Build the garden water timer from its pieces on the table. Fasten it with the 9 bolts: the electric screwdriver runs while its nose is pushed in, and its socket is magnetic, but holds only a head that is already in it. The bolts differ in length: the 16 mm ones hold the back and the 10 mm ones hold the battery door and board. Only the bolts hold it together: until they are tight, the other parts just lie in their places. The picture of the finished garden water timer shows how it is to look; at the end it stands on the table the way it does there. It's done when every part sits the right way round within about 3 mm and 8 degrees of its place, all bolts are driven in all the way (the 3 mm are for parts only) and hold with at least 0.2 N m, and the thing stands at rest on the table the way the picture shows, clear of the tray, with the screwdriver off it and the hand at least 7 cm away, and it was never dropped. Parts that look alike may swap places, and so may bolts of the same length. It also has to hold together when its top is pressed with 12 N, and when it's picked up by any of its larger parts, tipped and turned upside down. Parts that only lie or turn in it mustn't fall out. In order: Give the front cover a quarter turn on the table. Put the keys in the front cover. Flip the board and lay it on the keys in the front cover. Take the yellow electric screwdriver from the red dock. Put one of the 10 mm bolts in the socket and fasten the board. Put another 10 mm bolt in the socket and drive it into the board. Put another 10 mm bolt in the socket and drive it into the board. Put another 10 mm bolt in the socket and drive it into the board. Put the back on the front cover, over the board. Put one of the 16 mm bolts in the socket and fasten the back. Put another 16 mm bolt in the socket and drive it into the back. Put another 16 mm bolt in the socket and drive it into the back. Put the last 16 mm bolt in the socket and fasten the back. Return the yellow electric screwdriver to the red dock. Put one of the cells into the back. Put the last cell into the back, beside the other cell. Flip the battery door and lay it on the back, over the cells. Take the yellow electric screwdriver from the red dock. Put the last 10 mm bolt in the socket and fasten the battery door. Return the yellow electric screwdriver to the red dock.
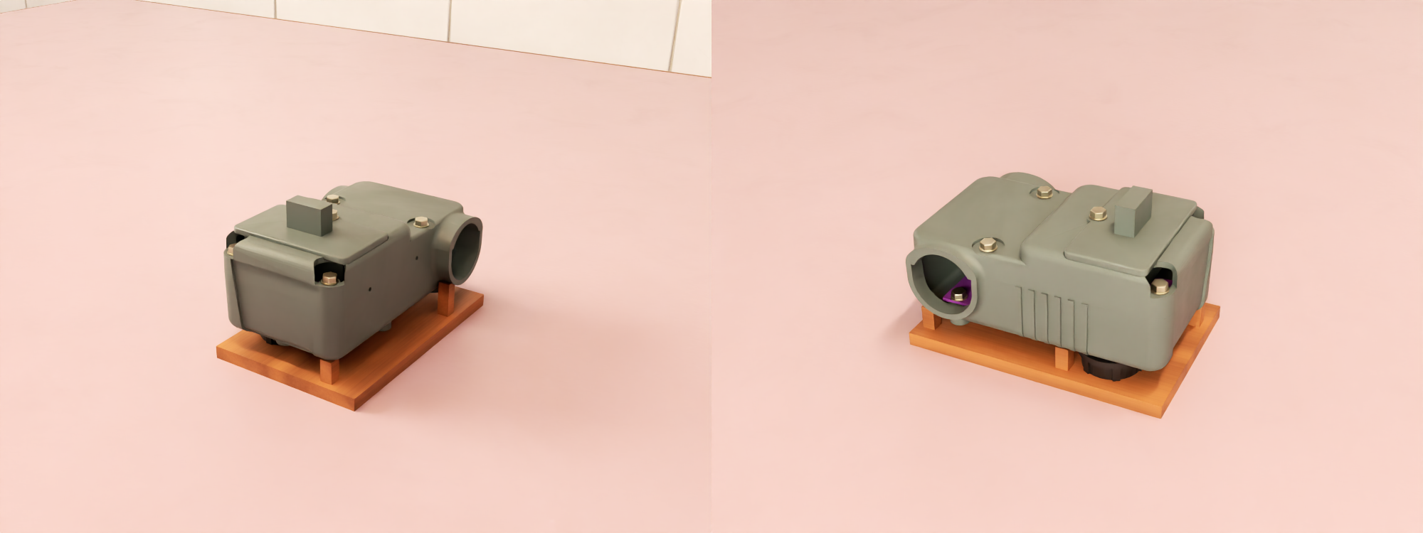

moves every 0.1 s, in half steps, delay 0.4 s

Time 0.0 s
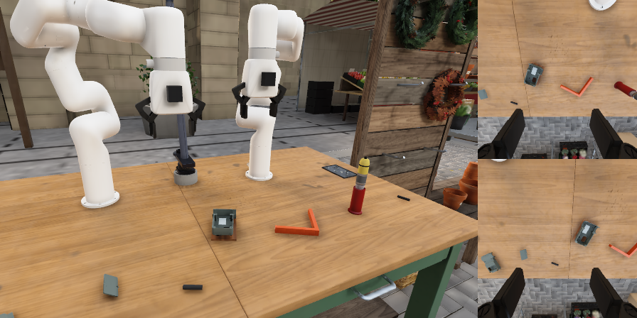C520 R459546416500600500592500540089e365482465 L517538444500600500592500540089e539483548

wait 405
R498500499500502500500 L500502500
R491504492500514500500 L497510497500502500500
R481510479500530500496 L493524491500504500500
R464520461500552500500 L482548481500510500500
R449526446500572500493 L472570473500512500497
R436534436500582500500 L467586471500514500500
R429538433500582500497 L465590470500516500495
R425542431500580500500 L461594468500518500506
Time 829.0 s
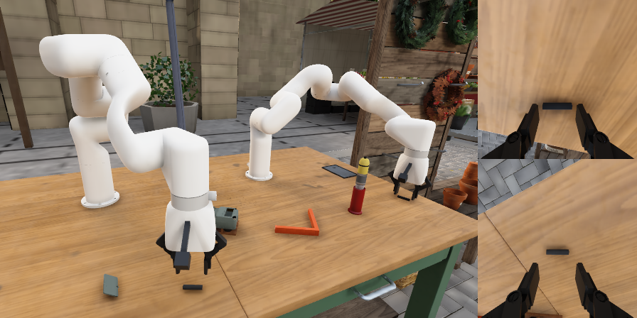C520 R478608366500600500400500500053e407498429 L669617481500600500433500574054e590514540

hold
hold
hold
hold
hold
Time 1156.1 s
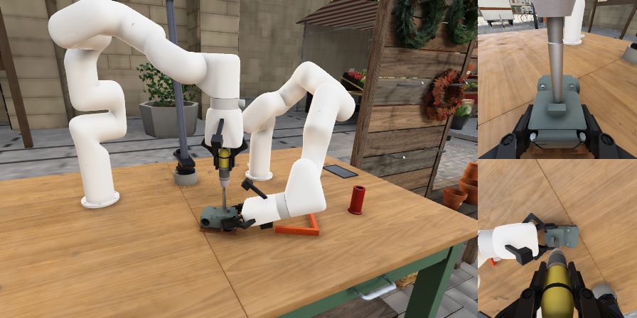C520 R492569425500600500401500516031e394483458 L495612425407534514515500599062e569513486

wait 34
R500500500
hold
R500502500
hold
R498504499
R497506501
R497508501
R498510499
R500510500
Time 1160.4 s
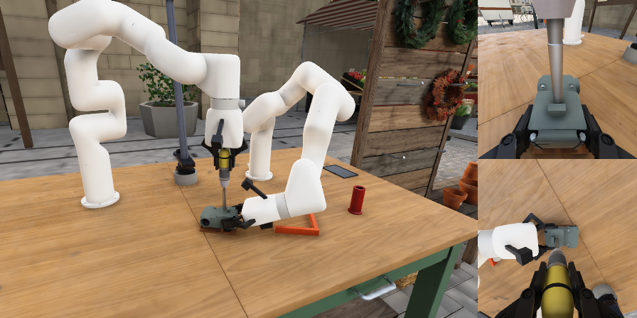C520 R492569425500600500401500516031e394483458 L495612425407534514515500599062e569513486

R500510500
R500510500
hold
R498510499
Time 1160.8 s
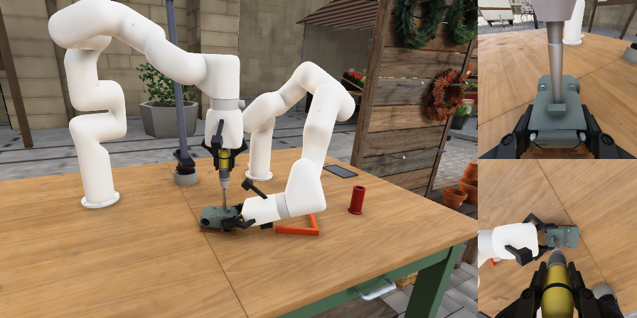C520 R492569424500600501401500515031e394483458 L495612425407534514515500599062e569513486

hold
hold
hold
hold
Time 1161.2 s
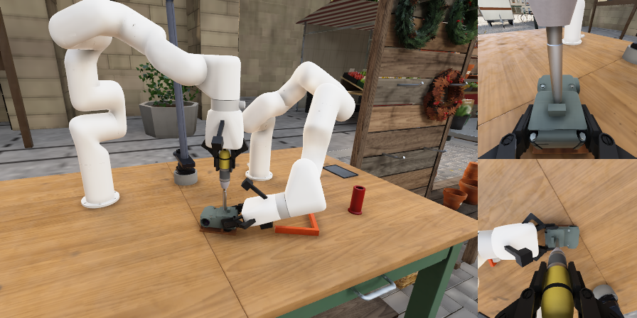C520 R493570424500600501401500515031e394483458 L495612425407534514515500599062e569513486

hold
R496508500
hold
hold
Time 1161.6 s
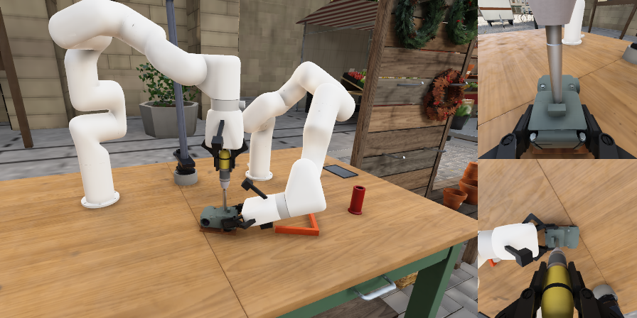C520 R493570424500600501401500515031e394483458 L495612425407534514515500599062e569513486

hold
R497508501
hold
hold
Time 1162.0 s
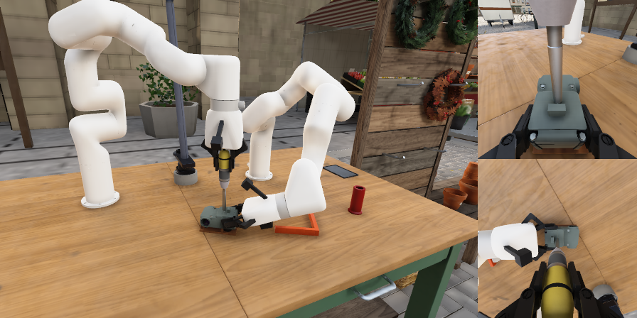C520 R492570424500600501401500515031e394483458 L495612425407534514515500599062e569513486

R498508499
hold
hold
hold
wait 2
